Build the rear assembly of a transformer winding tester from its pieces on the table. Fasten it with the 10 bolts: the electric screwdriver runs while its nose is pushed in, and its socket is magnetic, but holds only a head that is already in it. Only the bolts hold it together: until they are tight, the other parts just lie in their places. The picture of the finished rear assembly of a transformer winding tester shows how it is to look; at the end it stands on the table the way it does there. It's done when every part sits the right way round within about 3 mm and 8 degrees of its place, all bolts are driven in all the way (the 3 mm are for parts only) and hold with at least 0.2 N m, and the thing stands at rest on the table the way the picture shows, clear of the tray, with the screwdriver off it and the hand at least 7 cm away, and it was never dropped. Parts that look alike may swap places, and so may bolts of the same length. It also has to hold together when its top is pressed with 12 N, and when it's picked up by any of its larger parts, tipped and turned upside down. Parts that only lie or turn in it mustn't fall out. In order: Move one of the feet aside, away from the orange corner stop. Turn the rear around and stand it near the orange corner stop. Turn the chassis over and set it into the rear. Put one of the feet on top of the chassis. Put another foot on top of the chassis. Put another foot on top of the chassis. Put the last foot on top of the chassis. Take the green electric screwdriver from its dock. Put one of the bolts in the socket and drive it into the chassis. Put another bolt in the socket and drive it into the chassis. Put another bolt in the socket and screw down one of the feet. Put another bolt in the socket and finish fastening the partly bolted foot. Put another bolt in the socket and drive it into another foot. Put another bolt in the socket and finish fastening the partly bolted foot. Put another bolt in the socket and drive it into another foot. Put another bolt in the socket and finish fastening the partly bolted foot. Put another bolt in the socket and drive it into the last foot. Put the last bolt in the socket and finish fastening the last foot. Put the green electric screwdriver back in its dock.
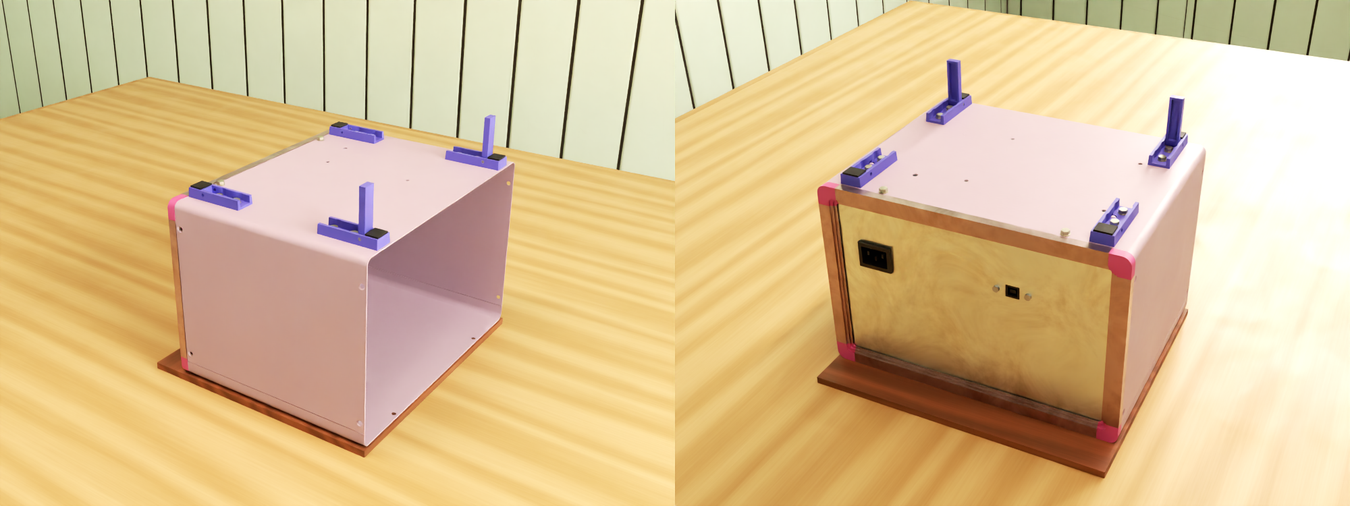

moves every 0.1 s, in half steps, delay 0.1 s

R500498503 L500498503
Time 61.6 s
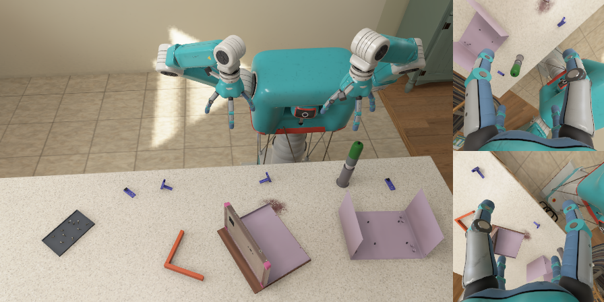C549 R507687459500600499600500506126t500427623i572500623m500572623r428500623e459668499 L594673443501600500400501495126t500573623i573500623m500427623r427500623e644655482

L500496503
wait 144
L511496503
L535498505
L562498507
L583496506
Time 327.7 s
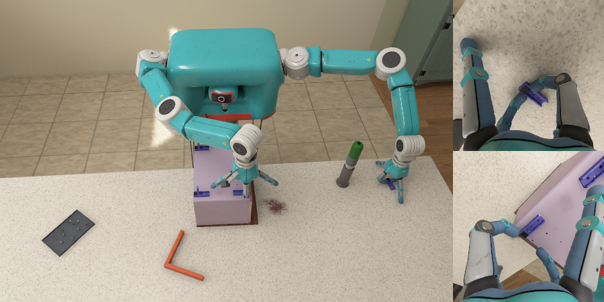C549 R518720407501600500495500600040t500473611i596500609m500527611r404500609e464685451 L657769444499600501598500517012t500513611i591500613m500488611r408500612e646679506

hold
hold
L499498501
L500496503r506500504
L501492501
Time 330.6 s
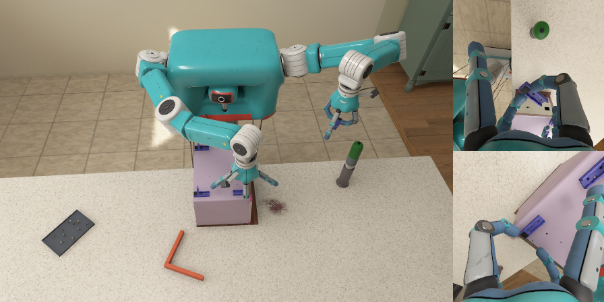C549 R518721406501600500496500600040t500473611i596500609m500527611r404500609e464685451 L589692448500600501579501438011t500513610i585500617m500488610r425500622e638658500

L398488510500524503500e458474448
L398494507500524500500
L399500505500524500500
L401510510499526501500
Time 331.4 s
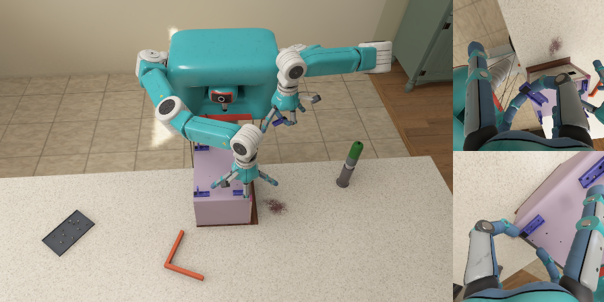C549 R518720406501600500496500600040t500473611i596500609m500527611r404500609e464685451 L549693451500600501553501415011t500513610i585500617m500488610r425500622e616651476

L404538507499530501500e424502451
L409548507500532500500
L419558509500534500500
L436568509499534501500
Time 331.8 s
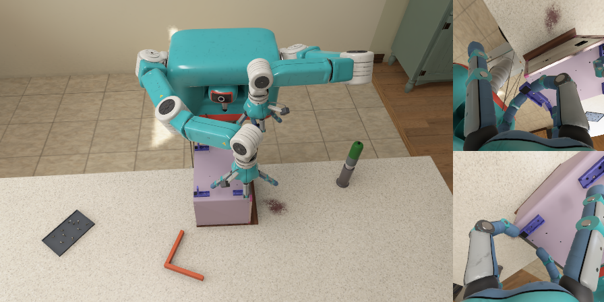C549 R518720406501600500496500600040t500473611i596500609m500527611r404500609e464685451 L528702452500600501533501406011t500513610i585500617m500488610r425500622e600652465

L455568508499532501500
L473562507499528501500
L484552504499522501500
L493540501501512501500
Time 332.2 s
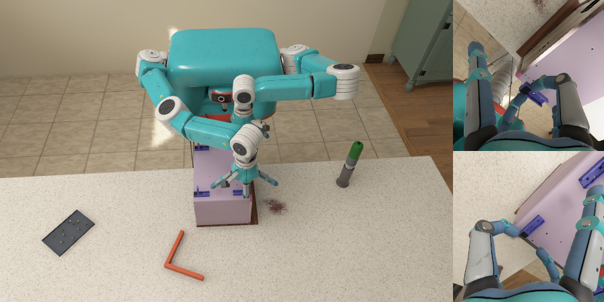C549 R518720406501600500496500600040t500473611i596500609m500527611r404500609e464685451 L517718454500600501508501400011t500513610i585500617m500488610r425500622e590659458

L499526501500504500500
L500512503
L500500503
hold
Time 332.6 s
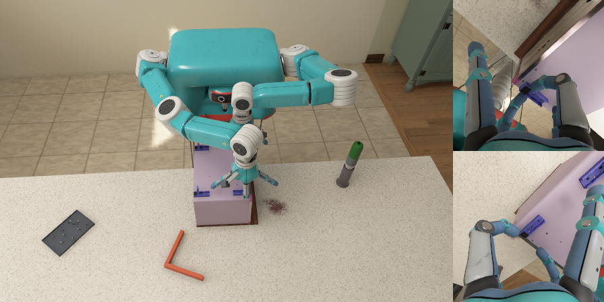C549 R518720406501600500496500600040t500473611i596500609m500527611r404500609e464685451 L516723454500600501504501400011t500513610i585500617m500488610r425500622e589663456

hold
hold
hold
hold
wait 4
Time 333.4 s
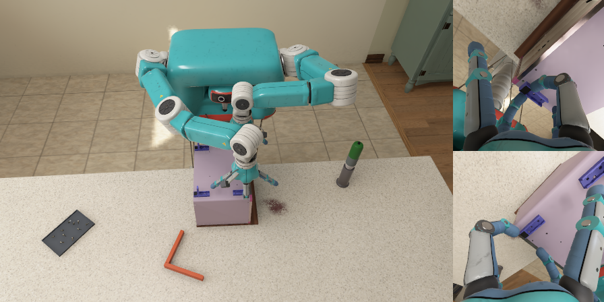C549 R518720406501600500496500600040t500473611i596500609m500527611r404500609e464685451 L516723454500600501504501400011t500513610i585500617m500488610r425500622e589663456

hold
hold
hold
hold
hold
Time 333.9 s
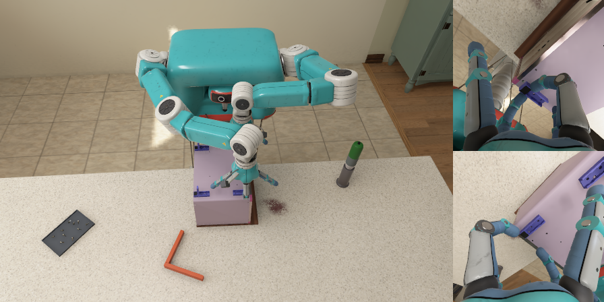C549 R518720406501600500496500600040t500473611i596500609m500527611r404500609e464685451 L516723454500600501504501400011t500513610i585500617m500488610r425500622e589663456

hold
hold
hold
hold
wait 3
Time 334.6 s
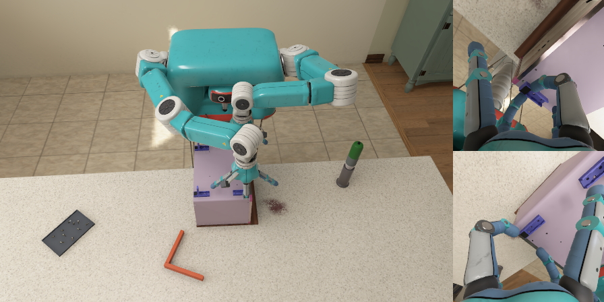C549 R518720406501600500496500600040t500473611i596500609m500527611r404500609e464685451 L516723454500600501504501400011t500513610i585500617m500488610r425500622e589663456

hold
hold
hold
hold
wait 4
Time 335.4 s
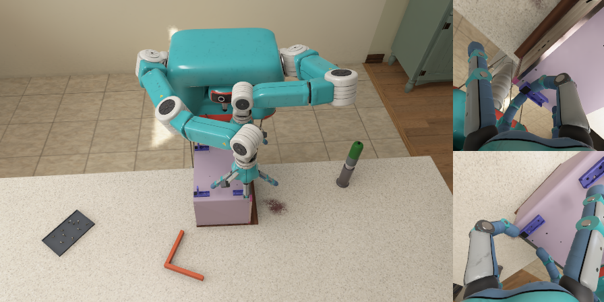C549 R518720406501600500496500600040t500473611i596500609m500527611r404500609e464685451 L516723454500600501504501400011t500513610i585500617m500488610r425500622e589663456

L499500501t500496498m500507496
L497508503500502500500t500497498m500505497
L497512503t500498499m500504498r498500499
L499512504500502500500t500499499i501500499r496500498
L500510503i503500498m500503498r494500497
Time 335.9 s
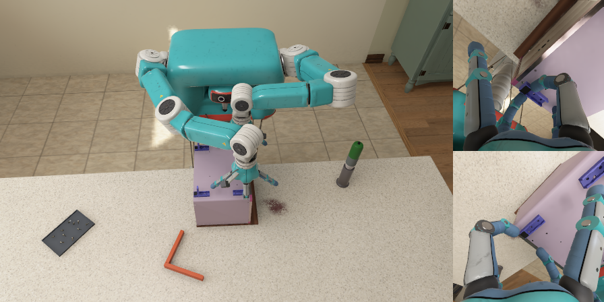C549 R518720406501600500496500600040t500473611i596500609m500527611r404500609e464685451 L516725454500600501504501400012t500513611i585500617m500488611r425500622e589664455

L499510501i504500497r493500496
L499508501i505500496m500502499r493500496
L499508501t500499499i505500497r494500496
L500506500r495500497
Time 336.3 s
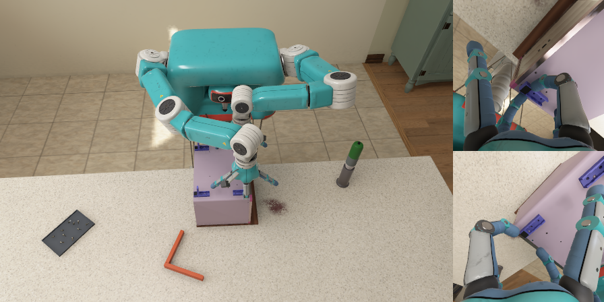C549 R518720406501600500496500600040t500473611i596500609m500527611r404500609e464685451 L516727454499600501503501400013t500514611i586500616m500488611r418500619e589665455

Li504500496r496500498
Li502500498r496500498
Li499500500
L500500503i499500501
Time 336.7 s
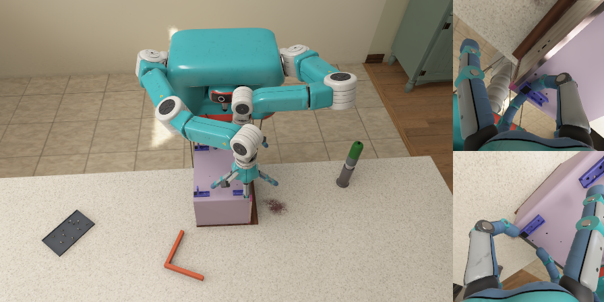C549 R518720406501600500496500600040t500473611i596500609m500527611r404500609e464685451 L516728454499600501503501400013t500514611i590500614m500488611r412500615e589665455

Lm500501499
Lr499500499
L500500503
L500500506i501500500
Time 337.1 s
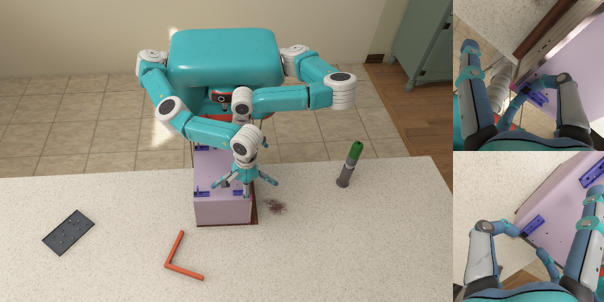C549 R518720406501600500496500600040t500473611i596500609m500527611r404500609e464685451 L516728454500600501503501400013t500514611i589500614m500488611r411500614e589665455

L500500503
hold
L501498501i501500499
L503498503i502500498
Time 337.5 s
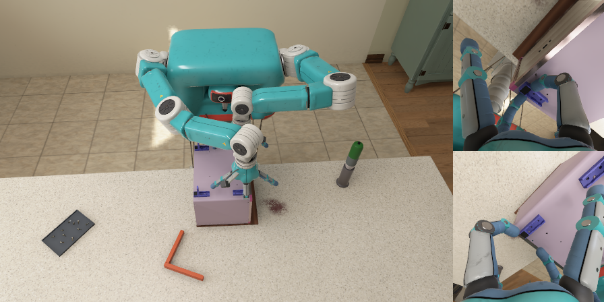C549 R518720406501600500496500600040t500473611i596500609m500527611r404500609e464685451 L516728454500600501503501400013t500514611i590500614m500487611r410500613e589665455

L501500504
L500500506i499500500
L499500504
L497500503t500499500
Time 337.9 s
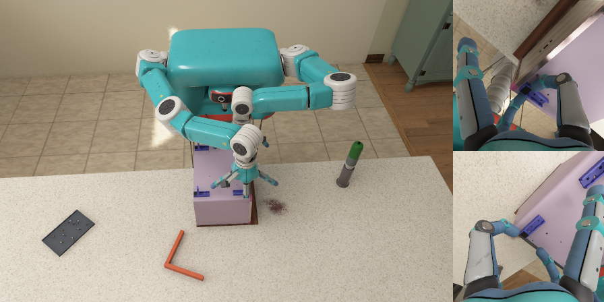C549 R518720406501600500496500600040t500473611i596500609m500527611r404500609e464685451 L516728454500600501503501400013t500514611i591500613m500487610r409500613e589665455

L496500501
hold
L500500500
hold
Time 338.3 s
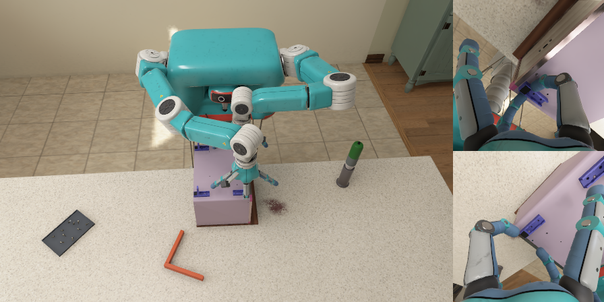C549 R518720406501600500496500600040t500473611i596500609m500527611r404500609e464685451 L516728454500600501503501400013t500514611i589500614m500487610r409500613e588665455

hold
L500498503
hold
hold
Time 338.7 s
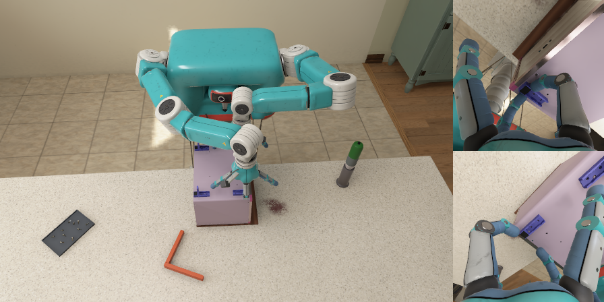C549 R518720406501600500496500600040t500473611i596500609m500527611r404500609e464685451 L516728454500600501503501400013t500514611i589500614m500487611r409500613e589665455

hold
hold
Le500528492
hold
hold
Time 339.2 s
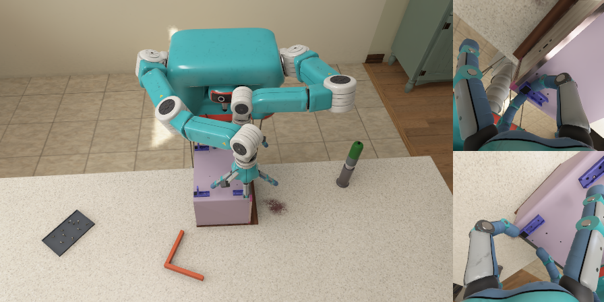C549 R518720406501600500496500600040t500473611i596500609m500527611r404500609e464685451 L516728454500600501503501400013t500514611i589500614m500487611r409500613e589667454

hold
hold
hold
Lm500501500
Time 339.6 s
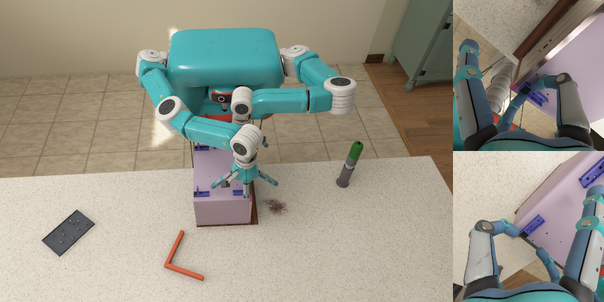C549 R518720406501600500496500600040t500473611i596500609m500527611r404500609e464685451 L516728454500600501503501400013t500514611i589500614m500487611r409500613e589669454

Lt500500501m500501500r501500500
Lt500502500m500499500r500500501
Lt500503500m500497500
Lt500504500m500496500
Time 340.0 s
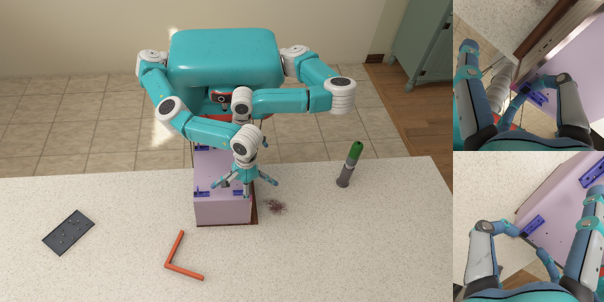C549 R518720406501600500496500600040t500473611i596500609m500527611r404500609e464685451 L516728454500600501503501400015t500515611i589500614m500487611r409500613e589669454

Lm500497500r501500500
Lr502500501
hold
L500494503t500509501i502500499m500492500r499500499
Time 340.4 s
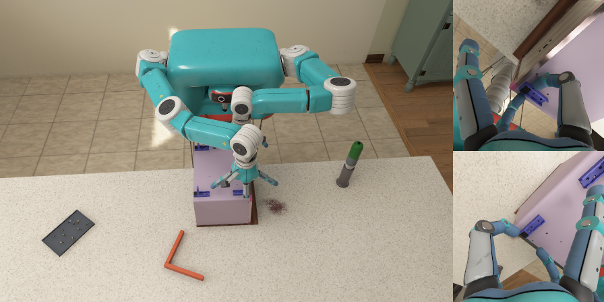C549 R518720406501600500496500600040t500473611i596500609m500527611r404500609e464685451 L516728454500600501503501400021t500518611i589500614m500484611r409500613e589669454

L499482501t500513500i505500497m500490500r497500498
L499472501t500509500i505500497r495500496
L500468500t500503500i504500497
L500470500t500499500i502500498
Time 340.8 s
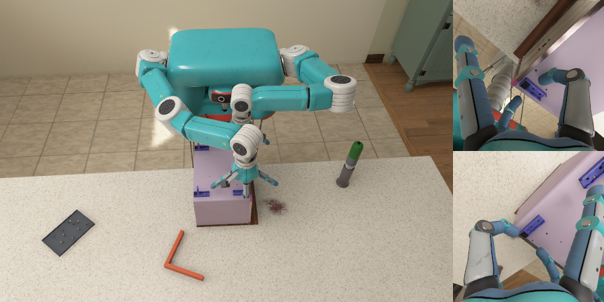C549 R518720406501600500496500600040t500473611i596500609m500527611r404500609e464685451 L516725454500600501503501400040t500529611i594500610m500475611r406500610e589667454

L499476501t500498500
L500484503i501500499
Li503500497
hold
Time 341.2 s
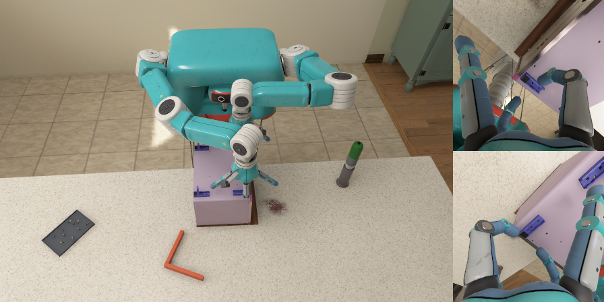C549 R518720406501600500496500600040t500473611i596500609m500527611r404500609e464685451 L516721454500600501503501400040t500527611i594500611m500474611r404500609e589665455

Li503500497
hold
Li502500498
hold
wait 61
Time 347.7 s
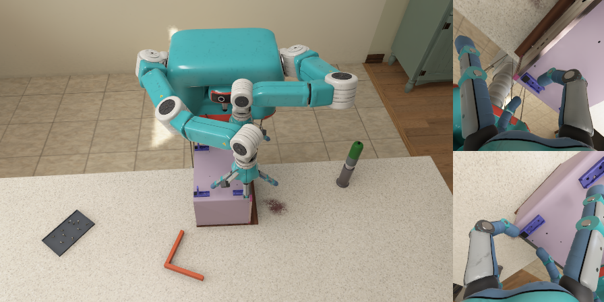C549 R518720406501600500496500600040t500473611i596500609m500527611r404500609e464685451 L516721454500600501503501400039t500527611i594500611m500474611r404500609e589665455

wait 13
R494492503 L499490501
R480478503 L500476500
R460466502e458490485 L501464501
R439460500e430480479 L501462501
